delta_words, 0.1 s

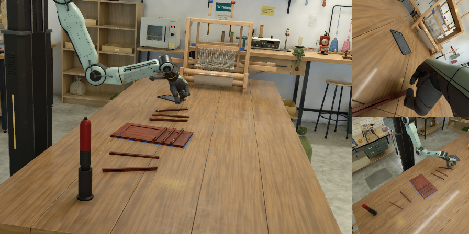R 63 531 2113, 29 95 -7, 34 -4 94, 4, tips 22 40 129, 24 74 130, 8 52 89, -13 48 80. Base. Camera 566, 2 28 96, 100 -7 0

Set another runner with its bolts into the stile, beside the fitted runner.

R left 9 down 1 near 2 cw 11 tipleft 9 open 2t500498500i499501500m500500500r500500500 B500500500
